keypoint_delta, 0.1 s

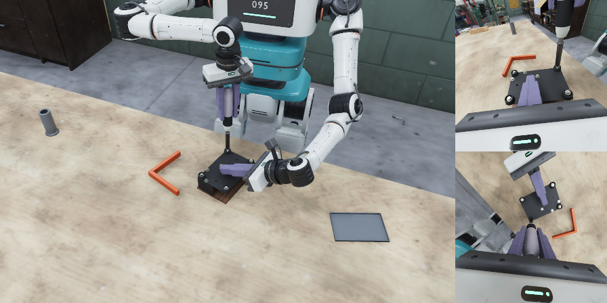R -4 711 917, -1 100 1, -93 -1 -37, 30. L -12 852 827, -75 45 48, 54 1 84, 0. Base. Camera 918, 0 68 73, 100 1 0

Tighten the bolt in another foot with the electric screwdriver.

R500502499473500489527500511 L501507501502503500502504500 B500500500
